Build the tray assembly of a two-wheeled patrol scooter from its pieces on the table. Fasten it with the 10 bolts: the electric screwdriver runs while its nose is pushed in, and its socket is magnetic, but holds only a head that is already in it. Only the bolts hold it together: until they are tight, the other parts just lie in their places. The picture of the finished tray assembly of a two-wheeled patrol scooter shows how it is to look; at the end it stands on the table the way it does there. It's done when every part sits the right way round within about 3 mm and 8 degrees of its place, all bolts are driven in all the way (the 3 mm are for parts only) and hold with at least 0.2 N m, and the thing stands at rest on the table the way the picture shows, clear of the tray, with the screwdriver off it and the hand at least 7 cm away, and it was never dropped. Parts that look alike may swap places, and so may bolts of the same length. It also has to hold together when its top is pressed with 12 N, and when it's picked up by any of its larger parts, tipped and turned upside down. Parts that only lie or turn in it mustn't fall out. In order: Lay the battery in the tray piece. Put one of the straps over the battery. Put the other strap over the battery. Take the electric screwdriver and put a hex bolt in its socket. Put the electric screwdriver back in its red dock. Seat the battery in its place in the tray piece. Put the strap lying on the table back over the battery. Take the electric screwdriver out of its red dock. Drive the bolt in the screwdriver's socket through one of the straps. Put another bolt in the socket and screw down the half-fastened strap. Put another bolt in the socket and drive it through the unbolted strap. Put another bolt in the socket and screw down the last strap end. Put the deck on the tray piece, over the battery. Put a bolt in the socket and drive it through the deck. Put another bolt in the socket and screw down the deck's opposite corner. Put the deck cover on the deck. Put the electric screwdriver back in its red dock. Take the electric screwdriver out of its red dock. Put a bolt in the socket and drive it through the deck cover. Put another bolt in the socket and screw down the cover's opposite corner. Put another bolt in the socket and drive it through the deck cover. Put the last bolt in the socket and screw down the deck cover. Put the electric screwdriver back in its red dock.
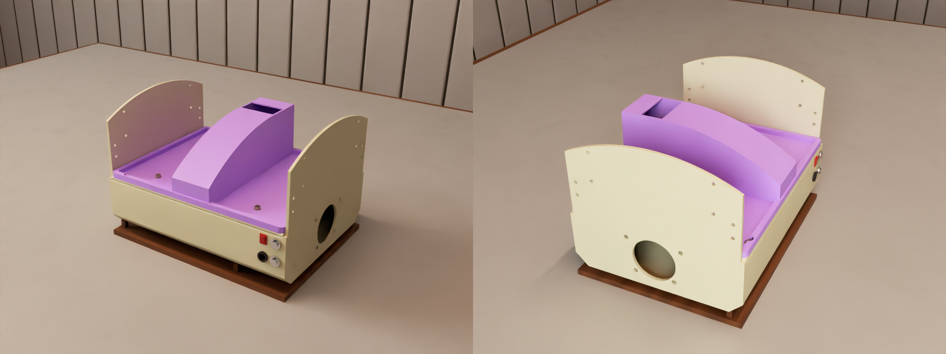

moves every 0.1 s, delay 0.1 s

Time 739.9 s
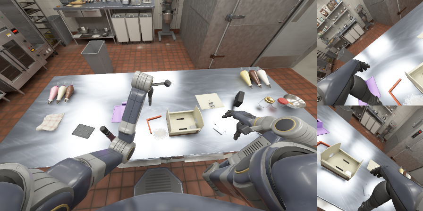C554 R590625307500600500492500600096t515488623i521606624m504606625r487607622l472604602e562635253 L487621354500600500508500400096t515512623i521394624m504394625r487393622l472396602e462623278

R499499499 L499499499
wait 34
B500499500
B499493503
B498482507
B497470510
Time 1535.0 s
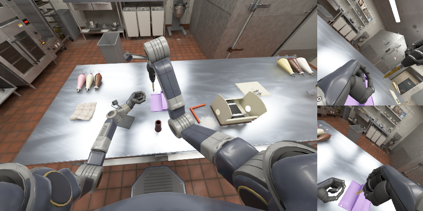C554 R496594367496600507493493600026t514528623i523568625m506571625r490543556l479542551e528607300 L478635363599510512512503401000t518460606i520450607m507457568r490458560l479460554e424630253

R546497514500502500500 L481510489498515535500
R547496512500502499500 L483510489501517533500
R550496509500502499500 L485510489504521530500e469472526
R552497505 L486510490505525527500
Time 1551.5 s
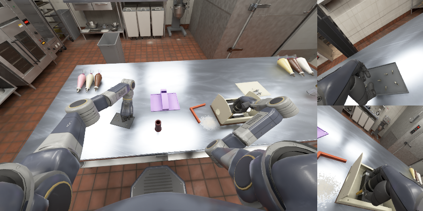C554 R621638341501600506509494599026t516528623i523568625m506571624r490543556l479542551e568628276 L442664341482598497494502600006t517468607i518438608m506457574r490460566l478461560e428591304

Rt502529489
Re503502490
hold
hold
hold
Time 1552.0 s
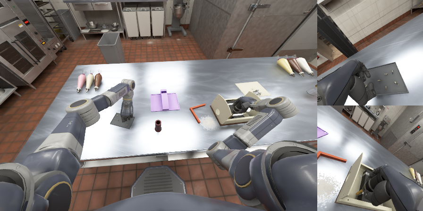C554 R621638341501600506509494599026t516528623i523568625m506571624r490543556l479542551e570629274 L442664341482598497494502600006t517468607i518438608m506457574r490460566l478461560e428591304

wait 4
Rt501529489
hold
hold
hold
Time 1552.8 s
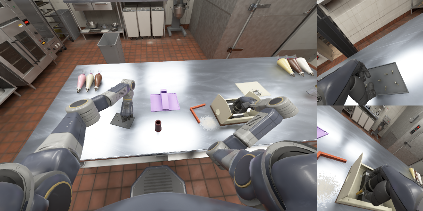C554 R621638341501600506509494599026t516528623i523568625m506571624r490543556l479542551e570629274 L442664341482598497494502600006t517468607i518438608m506457574r490460566l478461560e428591304

hold
Ri499488497
hold
hold
hold
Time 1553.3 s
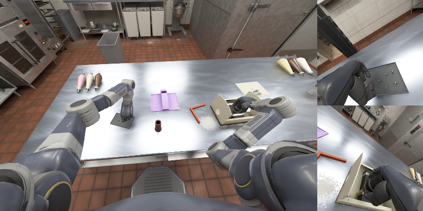C554 R621638341501600506509494599026t516528623i524568625m506571624r490543556l479542551e570629274 L442664341482598497494502600006t517468607i518438608m506457574r490460566l478461560e428591304

hold
hold
hold
hold
hold
hold
Rt501529489
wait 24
Rt500529489
hold
hold
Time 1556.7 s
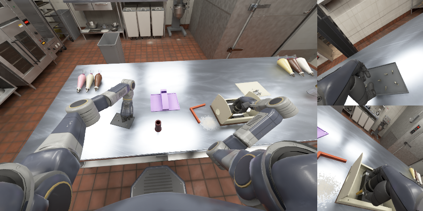C554 R621638341501600506509494599026t515528623i524567625m506571624r490543556l479542551e570629274 L442664341482598497494502600006t517468607i518438608m506457574r490460566l478461560e428591304

hold
hold
hold
hold
hold
hold
Rt501529489
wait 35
L499500499500501500500
R500504498 L496504500500502500500
R499501498 L493508500501503500500
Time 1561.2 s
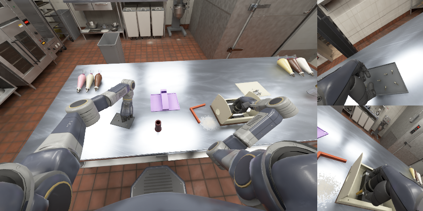C554 R621638341500600506509494599026t515528623i524567625m506571624r490543556l479542551e570629274 L441665341482598497496502600006t517468607i518438608m506457574r490460566l478461560e428591304

R499496498i497488497 L491510499501504500500
R499491498t502529489 L491510498500504500500
R499490498 L494510498
R500488498t502530488 L497509498500501500500
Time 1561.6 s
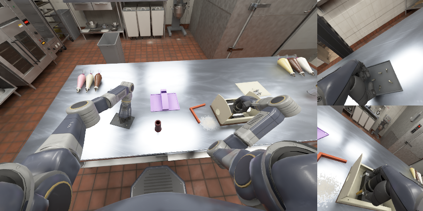C554 R620635341500600505509495599026t515528623i523568625m506571625r490543556l479542551e570628275 L438670340482598498501502600006t517468607i518438608m506457574r490460566l478461560e428593302

R500493498 L498508498
L499506498
R499498499
hold
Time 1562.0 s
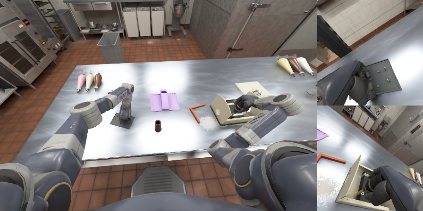C554 R620634341500600505509495600026t515528623i523568625m506571625r490543556l479542551e570628276 L437672341482598499501501600005t518468606i518438608m506457574r490460566l478461560e429594303

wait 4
Lt500497501i501504500
Lt500496501i501505500
hold
Li500505500
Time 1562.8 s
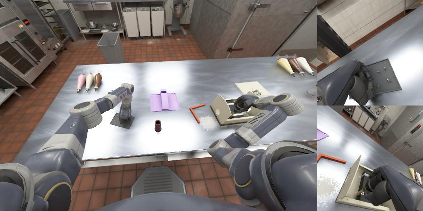C554 R620634341500600505509495600026t515528623i523568625m506571625r490543556l479542551e570628276 L437672341482598499501501600001t518466606i519442608m506457574r490460566l478461560e429594303

Lt499497500i500505500
Li500505500
Lt499497501
hold
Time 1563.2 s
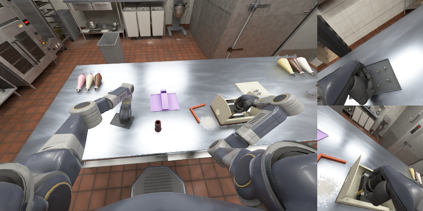C554 R620634341500600505509495600026t515528623i523568625m506571625r490543556l479542551e570628276 L437672341482598499501501600000t518463606i519447607m506457574r490460566l478461560e429594303

L499503498t500498501
Ri499488496 Lt500497501
Lt500500499i500502499
Lt501498499i501504498m500500497r500500497l501500497
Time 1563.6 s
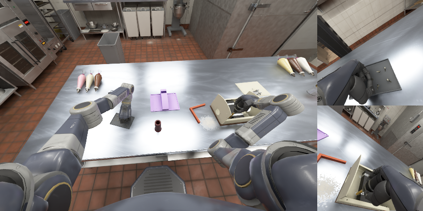C554 R620634341500600505509495600026t515528623i523568625m506571625r490543556l479542551e570628276 L437672341482598499501502600000t518461606i519448608m506457574r490460566l478461560e429594303

hold
Lm500500497r500500497
Lm500500497r500500497l501499497
Lt500498499m500500497
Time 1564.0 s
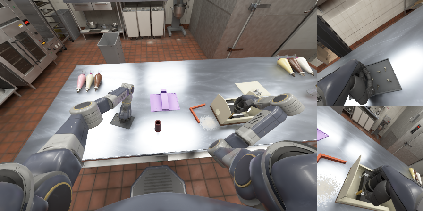C554 R620634341500600505509495600026t515528623i523567625m506571625r490543556l479542551e570628276 L437672341482598499501502600000t518461605i520448607m506457570r490460562l479461556e429594303

Lm500500497r500500497l500500498
Lm500500497r500499497l500500498
Lm500500497l500499498
hold
Lm500499498r500499499l500499499
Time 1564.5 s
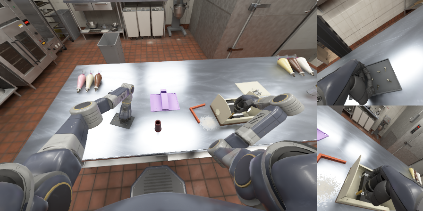C554 R620634341500600505509495600026t515528623i523567625m506571625r490543556l479542551e570628276 L437672341482598498501502600000t518462605i520449607m506456565r490459558l479459552e429594303

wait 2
L498501498
L498497498
L497493498
L498489499t500497499
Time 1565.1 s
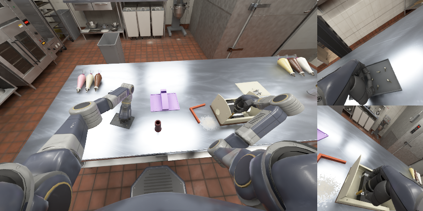C554 R620634341500600505509495600026t515528623i523567625m506571625r490543556l479542551e571628276 L437671340482598498501502600000t518462605i520449607m506456564r490458558l479459552e428593302

L499489499
hold
hold
hold
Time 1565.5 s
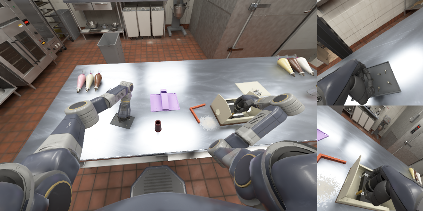C554 R620634341500600505509495600026t515528623i523567625m506571625r490543556l479542551e571628276 L437668340482598499501502600000t518462605i520449607m506456564r490458558l479459552e426592302

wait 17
Ri498489497
hold
hold
hold
hold
hold
hold
hold
hold
hold
hold
hold
hold
hold
hold
hold
R499496500 L500499499501499500500
R497488505 L502497500501492501500
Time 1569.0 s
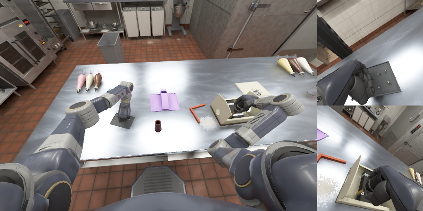C554 R620633341500600505509495599026t515528623i523568625m506571625r490543556l479542551e571627276 L437668340482598499501501600000t518462605i520449607m506456564r490458558l479459552e426592302

R494478511 L505494502500483502500
R492469518 L507491503499473502500
R491462523 L507490504499467503500
R490459523 L508490503499465503500
